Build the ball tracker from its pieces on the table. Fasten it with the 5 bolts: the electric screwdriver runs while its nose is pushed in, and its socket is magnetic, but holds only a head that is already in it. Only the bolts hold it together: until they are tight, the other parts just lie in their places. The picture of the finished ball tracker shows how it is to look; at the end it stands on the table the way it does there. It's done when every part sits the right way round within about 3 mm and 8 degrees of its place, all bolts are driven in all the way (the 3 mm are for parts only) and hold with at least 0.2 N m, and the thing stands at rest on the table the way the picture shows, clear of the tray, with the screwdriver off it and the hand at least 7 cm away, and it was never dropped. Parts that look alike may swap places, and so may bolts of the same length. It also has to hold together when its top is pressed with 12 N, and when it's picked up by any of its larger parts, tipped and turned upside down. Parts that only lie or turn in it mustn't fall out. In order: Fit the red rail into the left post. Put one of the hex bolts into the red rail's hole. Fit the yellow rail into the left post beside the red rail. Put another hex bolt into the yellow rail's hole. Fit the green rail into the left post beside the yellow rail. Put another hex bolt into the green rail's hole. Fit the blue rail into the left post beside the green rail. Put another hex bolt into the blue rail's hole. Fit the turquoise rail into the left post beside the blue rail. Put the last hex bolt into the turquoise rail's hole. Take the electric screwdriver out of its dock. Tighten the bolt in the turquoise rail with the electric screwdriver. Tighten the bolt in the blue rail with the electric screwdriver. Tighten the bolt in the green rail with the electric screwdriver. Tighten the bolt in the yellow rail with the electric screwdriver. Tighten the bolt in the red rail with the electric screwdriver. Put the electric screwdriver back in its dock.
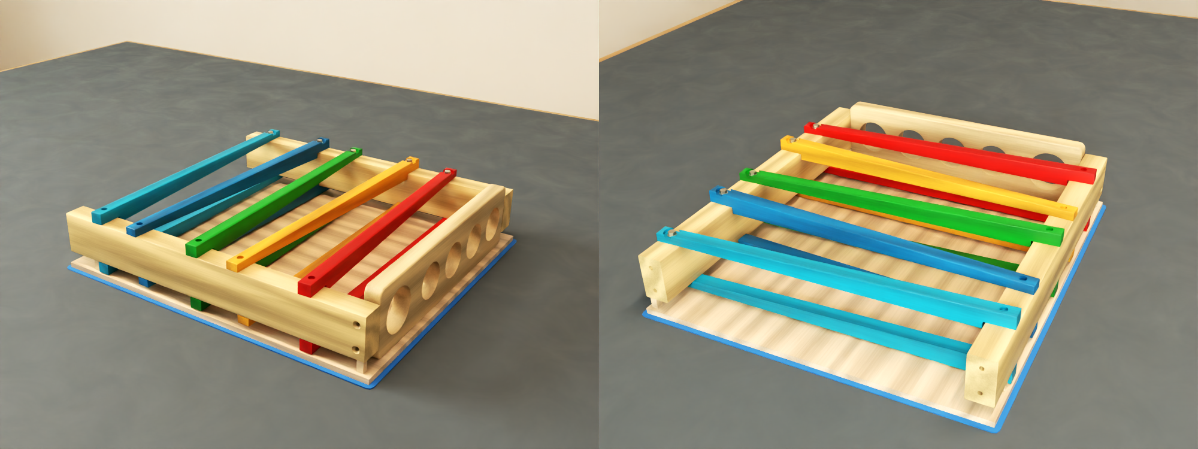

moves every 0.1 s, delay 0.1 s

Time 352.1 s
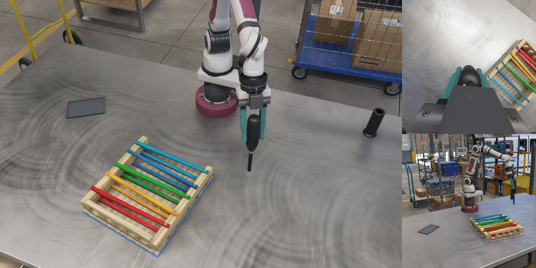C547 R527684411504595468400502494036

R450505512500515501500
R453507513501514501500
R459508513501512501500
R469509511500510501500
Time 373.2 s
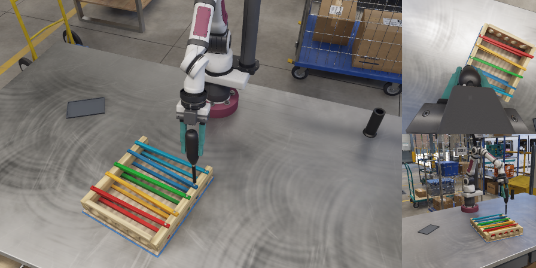C547 R488693408494595469403502524035

hold
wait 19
R500500500
R500501500
R500502500
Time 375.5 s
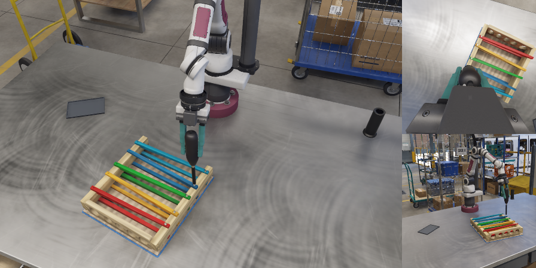C547 R488693407494595469403502524035

R500502500
R500502500
R500501500
R500501500
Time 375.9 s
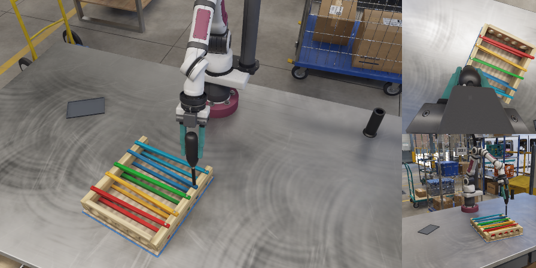C547 R488694407494595469403502524035

R500501501
hold
R500501501
R500502500
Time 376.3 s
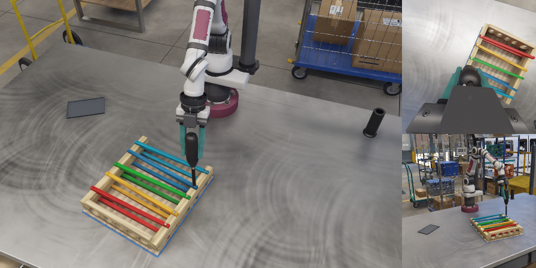C547 R488695407494595469403502524035

hold
R500503500
hold
hold
hold
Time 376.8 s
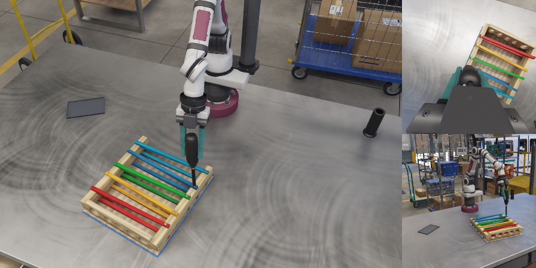C547 R488695407494595469403502524035

R501503501
hold
R500503501
hold
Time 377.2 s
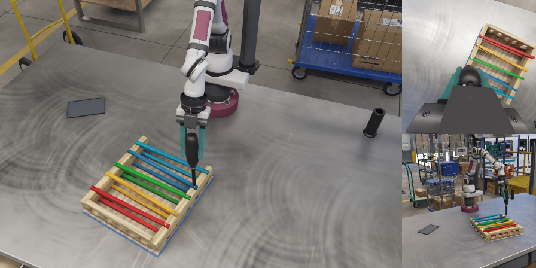C547 R488695407494595468403502524035

hold
hold
R501504500
hold
